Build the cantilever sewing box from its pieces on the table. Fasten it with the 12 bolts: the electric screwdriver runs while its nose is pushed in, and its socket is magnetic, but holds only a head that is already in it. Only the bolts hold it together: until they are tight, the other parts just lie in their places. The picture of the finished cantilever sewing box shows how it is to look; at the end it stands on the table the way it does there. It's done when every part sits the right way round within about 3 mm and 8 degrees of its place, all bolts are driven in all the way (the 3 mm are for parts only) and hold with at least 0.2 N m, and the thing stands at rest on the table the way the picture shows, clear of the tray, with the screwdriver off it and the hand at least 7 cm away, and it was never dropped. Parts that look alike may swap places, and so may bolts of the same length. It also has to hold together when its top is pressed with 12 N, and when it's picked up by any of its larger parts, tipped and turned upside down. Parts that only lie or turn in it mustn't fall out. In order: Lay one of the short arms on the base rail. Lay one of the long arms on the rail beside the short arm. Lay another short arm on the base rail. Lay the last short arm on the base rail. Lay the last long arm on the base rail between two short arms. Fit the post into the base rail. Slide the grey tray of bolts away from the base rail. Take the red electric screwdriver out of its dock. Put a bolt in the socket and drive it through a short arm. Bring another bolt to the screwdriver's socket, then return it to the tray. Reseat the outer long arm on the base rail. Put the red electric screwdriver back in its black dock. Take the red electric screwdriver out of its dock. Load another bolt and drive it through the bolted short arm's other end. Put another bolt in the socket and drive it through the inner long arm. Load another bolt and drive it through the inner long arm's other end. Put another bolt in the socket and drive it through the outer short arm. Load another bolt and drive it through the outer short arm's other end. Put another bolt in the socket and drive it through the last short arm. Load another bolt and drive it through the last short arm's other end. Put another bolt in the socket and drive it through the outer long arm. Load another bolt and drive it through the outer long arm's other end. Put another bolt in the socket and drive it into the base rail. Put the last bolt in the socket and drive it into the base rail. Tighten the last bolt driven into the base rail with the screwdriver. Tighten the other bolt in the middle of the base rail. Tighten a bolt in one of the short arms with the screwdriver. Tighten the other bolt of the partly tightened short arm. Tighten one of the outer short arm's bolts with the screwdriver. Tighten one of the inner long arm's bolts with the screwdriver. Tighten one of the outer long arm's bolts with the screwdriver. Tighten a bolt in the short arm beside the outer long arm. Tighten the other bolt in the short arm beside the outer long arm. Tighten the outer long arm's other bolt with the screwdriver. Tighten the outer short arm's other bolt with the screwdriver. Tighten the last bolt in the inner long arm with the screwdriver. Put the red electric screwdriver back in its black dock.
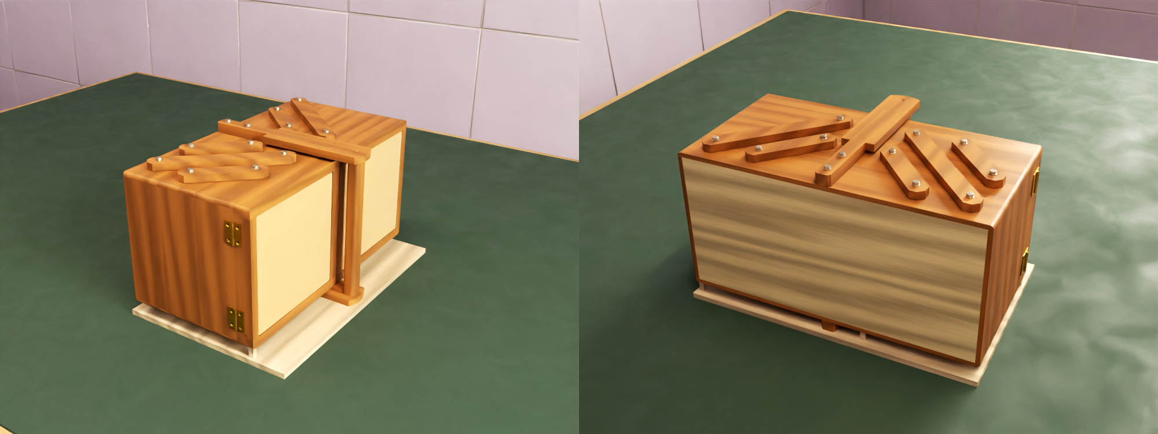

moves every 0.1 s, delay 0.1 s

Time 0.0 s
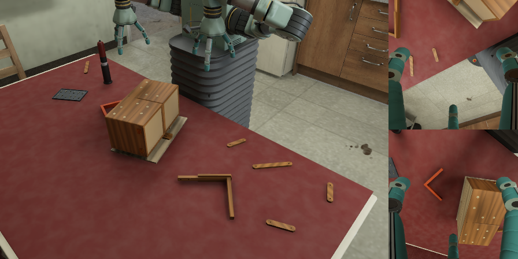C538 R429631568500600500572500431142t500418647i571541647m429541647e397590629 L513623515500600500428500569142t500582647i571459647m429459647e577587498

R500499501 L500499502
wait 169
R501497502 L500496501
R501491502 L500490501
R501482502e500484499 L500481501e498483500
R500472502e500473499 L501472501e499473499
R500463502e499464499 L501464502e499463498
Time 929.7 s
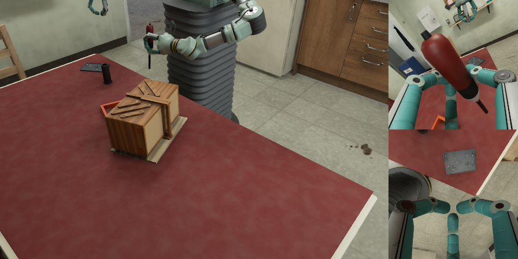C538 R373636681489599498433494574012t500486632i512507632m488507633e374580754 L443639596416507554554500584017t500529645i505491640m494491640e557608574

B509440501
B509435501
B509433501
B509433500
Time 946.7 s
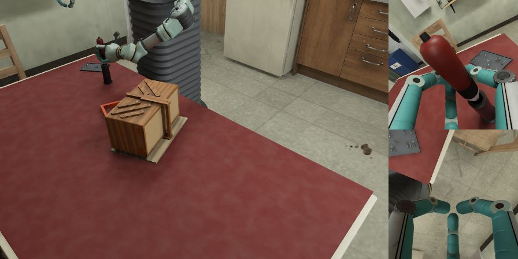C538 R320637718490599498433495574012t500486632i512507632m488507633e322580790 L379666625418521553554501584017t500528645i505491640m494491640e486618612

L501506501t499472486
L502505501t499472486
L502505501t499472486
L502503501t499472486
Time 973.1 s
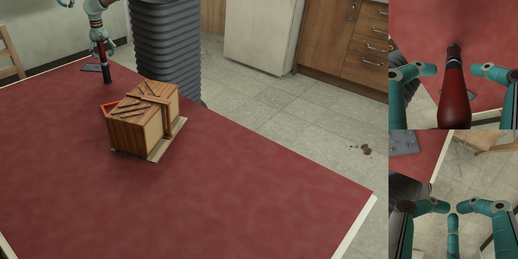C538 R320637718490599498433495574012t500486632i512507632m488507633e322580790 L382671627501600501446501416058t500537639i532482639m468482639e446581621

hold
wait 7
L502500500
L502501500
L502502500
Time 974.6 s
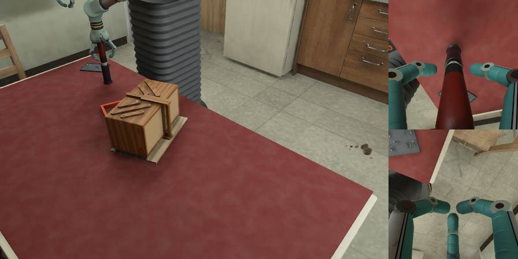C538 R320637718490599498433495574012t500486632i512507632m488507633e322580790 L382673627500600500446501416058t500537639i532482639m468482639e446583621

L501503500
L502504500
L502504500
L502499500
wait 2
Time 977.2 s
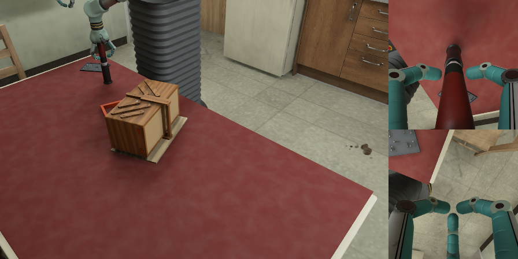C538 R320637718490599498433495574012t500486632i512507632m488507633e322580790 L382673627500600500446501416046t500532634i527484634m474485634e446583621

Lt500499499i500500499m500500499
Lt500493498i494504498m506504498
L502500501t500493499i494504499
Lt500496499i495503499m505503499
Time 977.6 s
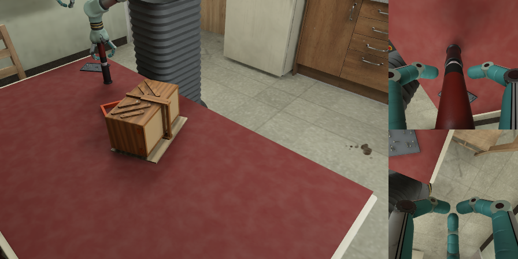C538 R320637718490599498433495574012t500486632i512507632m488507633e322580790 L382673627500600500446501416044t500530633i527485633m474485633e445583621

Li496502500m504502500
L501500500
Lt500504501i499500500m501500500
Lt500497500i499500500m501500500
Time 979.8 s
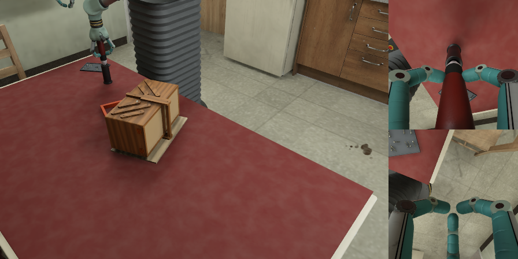C538 R319637718490599498433495574012t500486632i512507632m488507633e322580790 L382669627501600501446501416027t500523632i518489632m482490631e446581621

L501445502
L501443502
L501448501
L501456500
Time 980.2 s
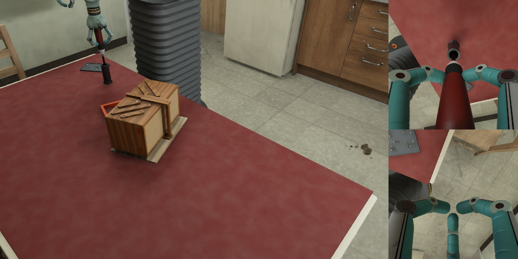C538 R320637718490599498433495574012t500486632i512507632m488507633e322580790 L382654627500600500446500416027t500523632i518489632m482491631e448572622

L501469500
hold
Li481513483
L502496501
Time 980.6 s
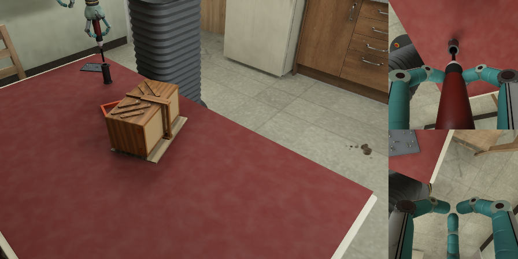C538 R320637718490599498433495574012t500486632i512507632m488507633e322580790 L382645627500600500446501416027t500523632i518489632m482491631e450565623

hold
L502497501
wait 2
Li481514483
hold
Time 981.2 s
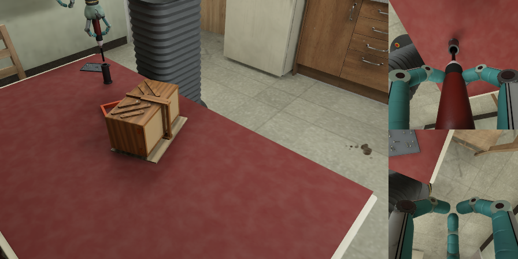C538 R320637718490599498433495574012t500486632i512507632m488507633e322580790 L382644627500600500446501416027t500523632i518489632m483491631e450565623

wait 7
Lm518511486
hold
hold
hold
Li481514483
hold
Lt500484490
hold
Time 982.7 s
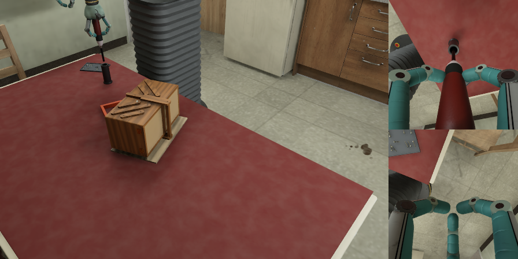C538 R320637718490599498433495574012t500486632i512507632m488507633e322580790 L382644627500600500446501416027t500524632i519489632m483490632e450565623

hold
Lm517511486
hold
hold
hold
hold
hold
Li481515483
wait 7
Lm517512487
hold
hold
Lt500484489
hold
hold
hold
Lm516512487
hold
hold
hold
hold
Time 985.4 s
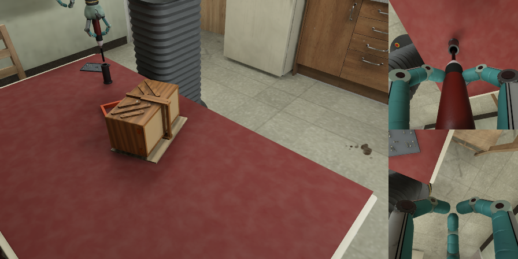C538 R320637718490599498433495574012t500486632i512507632m488507633e322580790 L382644627500600500446501416027t500524632i519490632m483491632e450565623

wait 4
R502499500500501500500 L503497499
R502500497500503500500 L508495496499500500500
R502502493500508500500 L516490490498500500500
R502505487500514500500 L528483481497501499500m515512487
R502508482500520500500 L540477472496501499500
R502510478499524500500 L548473467495502499500
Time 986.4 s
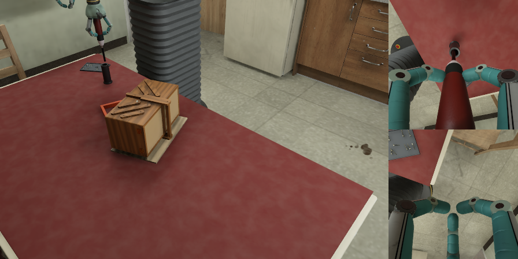C538 R319638716490599499439495579012t500486632i512507632m488507633e321581786 L386642624501600499446499416027t500524632i519490632m483491632e456562621

R502512476499526499500 L553471465495502499500
R503513476499527499500 L556472466496501498500
R503514476500527499500 L557472467496501498500
R503515476500527500500 L558472468497501497500
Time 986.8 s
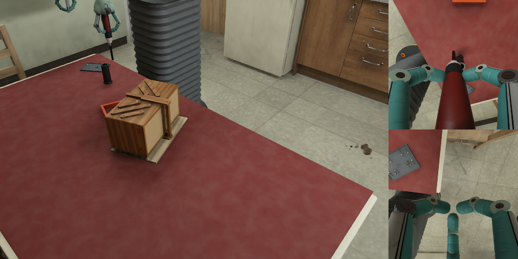C538 R320642710491600500459496591012t500486632i512507632m488507633e320583780 L399635614502600494444496417027t500524632i519490632m483491632e467557619

R503516475500527500500 L558471469
R504516475500528500500 L560471471498500498500i481515482e551493498
R505516475500528500500 L561472473
R506516476500528500500 L563474474499500498500e554504499
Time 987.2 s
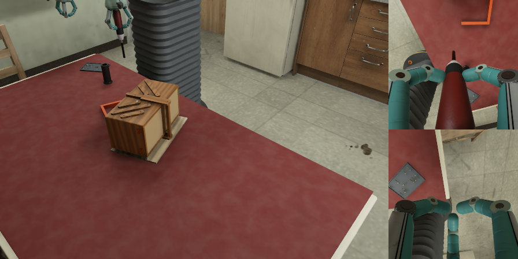C538 R320647702492600503486496599012t500486632i512507632m488507633e320586771 L416627604504600492443495418027t500524632i519490632m483491632e483553618

R506515476500528501500 L563476476
R506515476500527501500 L563476478t500483488e553512501
R506515476500527501500 L564476479501499500500
R506517476500527500500 L565476481m515511488e553514505
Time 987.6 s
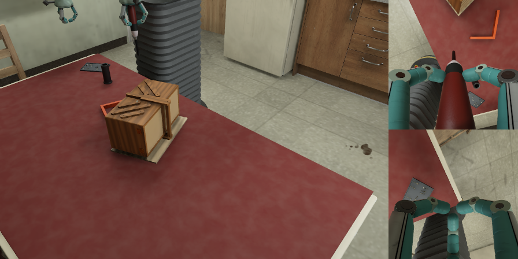C538 R321652695493600506515495599012t500486632i512507632m488507633e320590762 L434621596505599491443495418027t500524632i519490632m483491632e500554618

R507517476500528500500 L567477483502498501500
R508518477500528500500 L568479485503499501500e551518509
R508517478500527501500 L568481486504499502500
R509517479500527501500 L567483488504499503500e546524510
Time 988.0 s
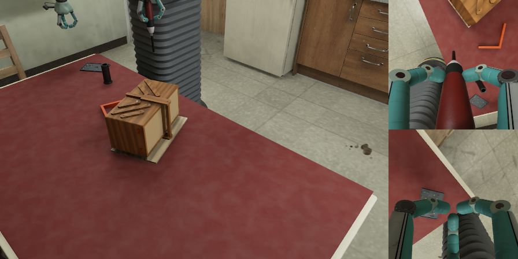C538 R323658686495600508545495589012t500486632i512507632m488507633e322596751 L456614589504600493445496417027t500524632i519490632m483491632e522560621

R508516480501525501500 L561485490504499503500
R506513484500520501500 L549487493504499503500e529519508
R504510489500515500500 L534489495
L519492498
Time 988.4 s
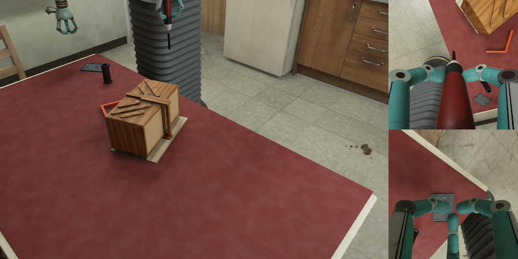C538 R326663680496599510566495575012t500486632i512507632m488507633e325600744 L474610586500600498445498416027t500524632i519490632m483491632e533567624

L509494500
R500500500 L503496502
hold
R501499501
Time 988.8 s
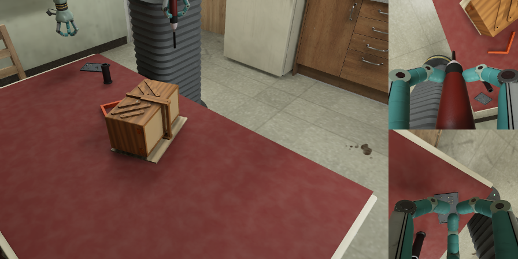C538 R326664679497599510570495571012t500486632i512507632m488507633e325601744 L477609585500600499446499416027t500524632i519490632m483491632e535567624

hold
hold
hold
Lm514511488
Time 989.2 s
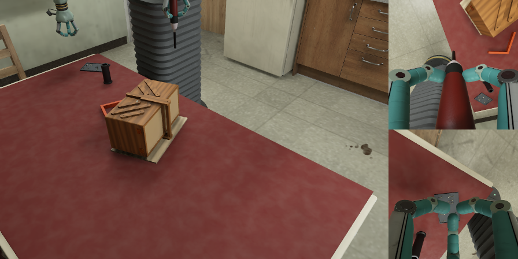C538 R326664679497599510570495571012t500486632i512507632m488507633e325601744 L477609585500600499446499416027t500524632i519490632m483491632e535567624

hold
B501502500
B503508500
B505518500
B508528500
Lm514511489 B511538500
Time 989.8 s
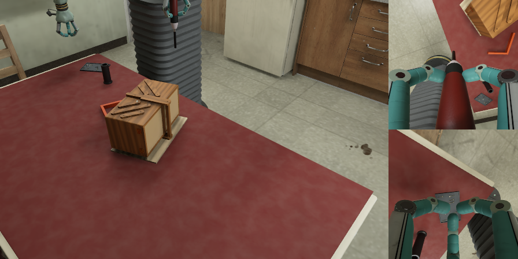C538 R327664677497600509570495571012t500486632i512507632m488507633e327601741 L478608583500600498446499416027t500524632i519490632m483491632e536567621

R504498497501500501500 B514546500
B516554501
B518559501
B520563500
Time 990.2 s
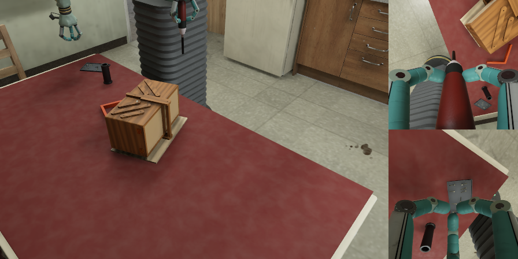C538 R337664660497599510570495571012t500486632i512507632m488507633e336601725 L488609567500600499446499416027t500524632i519490632m483491632e545567606

B520565500
B520566500
B520566501
B520564501
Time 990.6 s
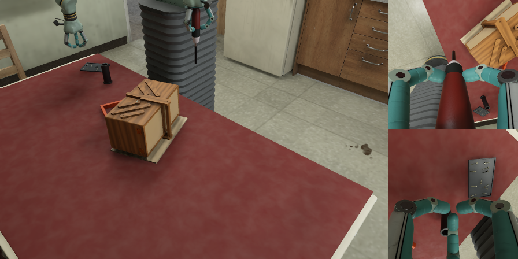C538 R350664637497599510570495571012t500486632i512507632m488507633e349601701 L501609543500600499446499416027t500524632i519490632m483491632e559567583

B519561501
B517555500
B515548500
B512540500
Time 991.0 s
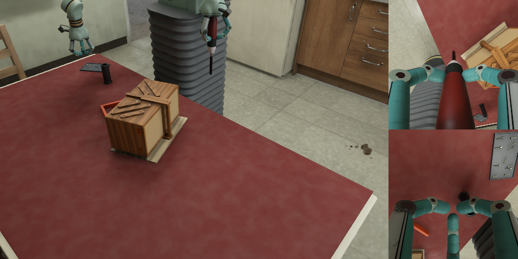C538 R363664614496599511570495571012t500486632i512507632m488507633e362601679 L515609521500600499446499416027t500524632i519490632m483491632e572567561

B509531500
B506522500
B504512500
B501504496
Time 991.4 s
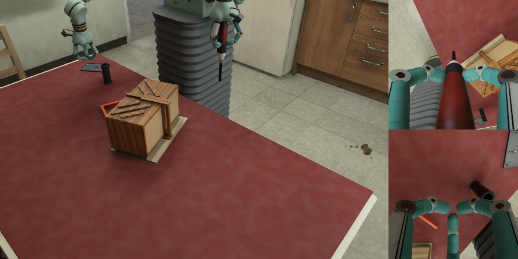C538 R370664602496599511570495571012t500486632i512507632m488507633e369601668 L522609509500600499446499416027t500524632i519490632m483491632e579567549

B500500484
B500499467
B500499451
B500500439
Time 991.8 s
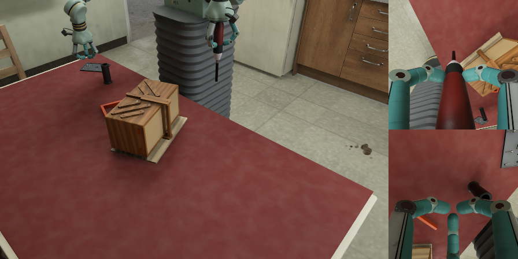C538 R368664607497599510573495568012t500486632i512507632m488507633e370601672 L516609508499600499442499418027t500524632i519490632m483491632e575567545

B500500429
Lm513511489 B500500424
B500500423
B500500427
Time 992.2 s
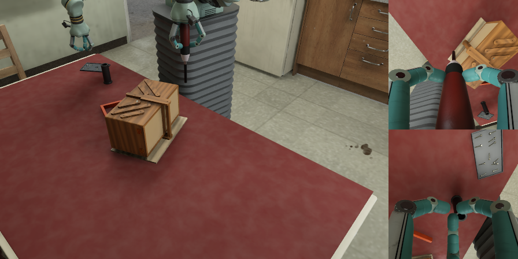C538 R359664633499599511584495554012t500486632i512507632m488507633e373601696 L486609507499600499428499430027t500524632i519490632m483491632e550567533

B500500434
B500500446
B500500461
B500500478
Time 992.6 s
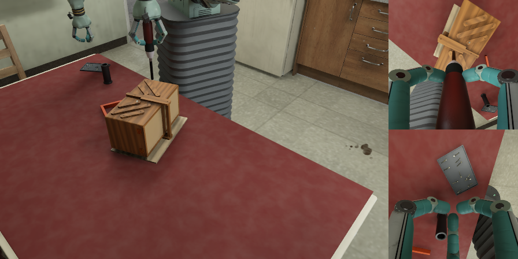C538 R355664660501599511593495537012t500486632i512507632m488507633e380601720 L456609514499600499417499445027t500524632i519490632m483491632e525567527

Lm513511490
hold
hold
hold
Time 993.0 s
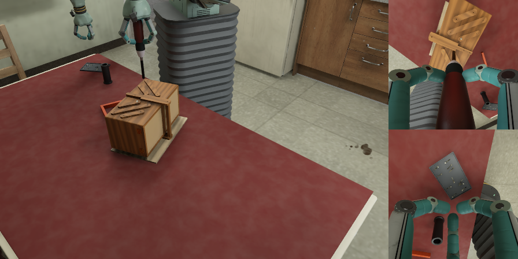C538 R355664666501599511594495534012t500486632i512507632m488507633e382601724 L451609515499600499415499448027t500524632i519490632m483491632e519567526

Li482516482
hold
hold
hold
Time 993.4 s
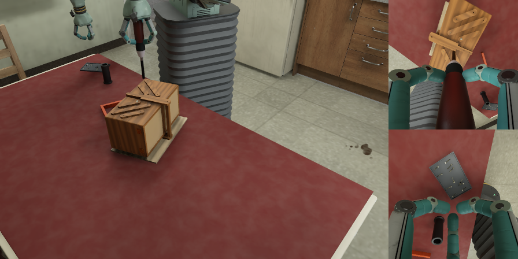C538 R355664665501599511594495534012t500486632i512507632m488507633e382601724 L451609515499600499415499448027t500524632i519490632m483491632e519567526

hold
hold
hold
hold
hold
hold
hold
hold
hold
hold
hold
Lm513510490
hold
hold
hold
hold
hold
hold
hold
hold
hold
hold
hold
Lm512510491
hold
hold
hold
hold
Li482516481
hold
hold
hold
hold
hold
hold
hold
hold
hold
Li482517481
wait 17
Lm511510492
hold
hold
hold
hold
hold
hold
hold
hold
hold
hold
hold
R501500501500501500500 Lm511509492
R501506502499505502500
R502513502499510503500
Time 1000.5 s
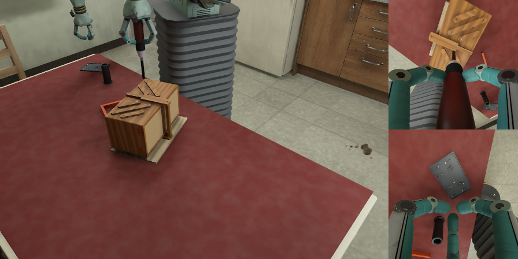C538 R355664665501599511594495533012t500486632i512507632m488507633e382601724 L451609515499600499415499448027t500524632i519490632m483492632e520567526

R503521503499515505500
R504527503498520507500
R505531504498522507500
R505533504497524507500
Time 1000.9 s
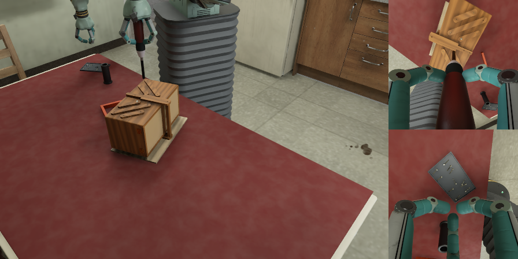C538 R356670666498599510598500519012t500486632i512507632m488507633e383605725 L451609515499600499415499448027t500524632i519490632m483492632e520567526

R505534503496524507500
R506535503495525506500
R507535503495525506500
R508534503494524505500
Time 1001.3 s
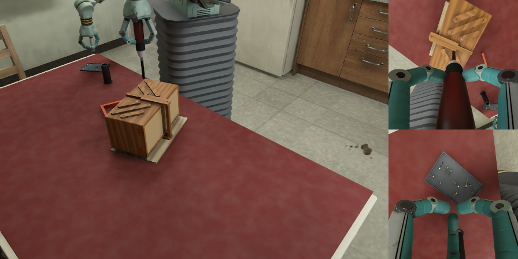C538 R357681666493600507600507494012t500486632i512507632m488507633e385614728 L451609515499600499415499448027t500524632i519490632m483492632e520567526

R507529503495521504500
R506523502495516503500
R504514502497511502500
hold
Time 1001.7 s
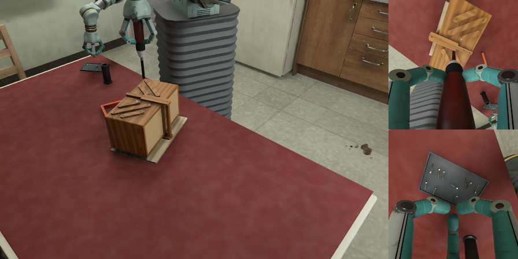C538 R359690666490599504596510472012t500486632i512507632m488507633e388622730 L451609515499600499415499448027t500524632i519490632m483492632e519567526

hold
hold
Li482518481
hold
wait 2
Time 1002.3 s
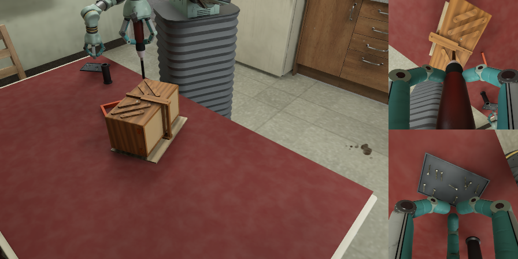C538 R359691667490599504594511469012t500486632i512507632m488507633e388624731 L451609515499600499415499448027t500524632i519490632m483492632e519567526

R501499501
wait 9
Lm510509493
hold
hold
hold
hold
hold
hold
hold
hold
R500500502
R497508505
R492518509500499500500m501500499
R488530512m501500500
R485537513
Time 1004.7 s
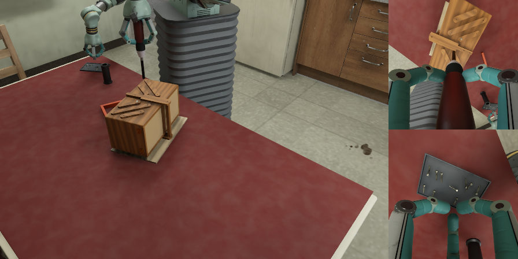C538 R358694668490599504595511469012t500486632i512507632m488507632e389626731 L451609515499600499415499448027t500524632i519490632m483492632e519567526

R487537511
R491531508499499501500
R496524504
R499518502
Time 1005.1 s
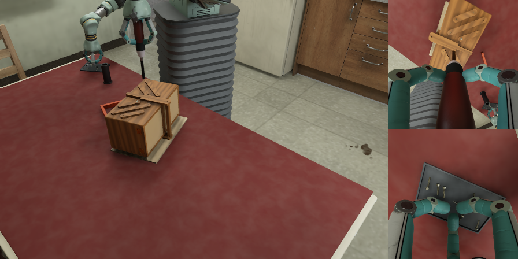C538 R354704670490599504595510470012t500486632i512507632m489507633e391630730 L451609515499600499415499448027t500524632i519490632m483492632e519567526

R500514501
R500511502t500503500i498499500m501499500
R501507502t500502499i498498499m503498498
R501505503t500504498i495497497m505497497
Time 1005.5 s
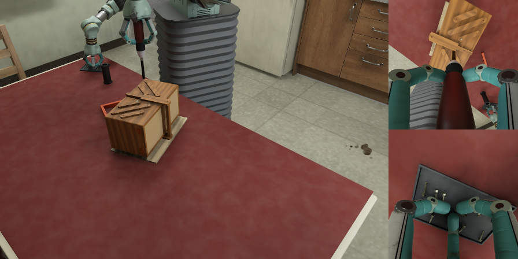C538 R353709670489599503595511470011t500486632i512507632m489506632e392633729 L451609515499600499415499448027t500524632i519490632m483492632e519567526

Rt500504497i494496496m507496496
Rt500504498
Rt500501500i498499500m502499500 Li482518480
R501502502i499500501m501500501
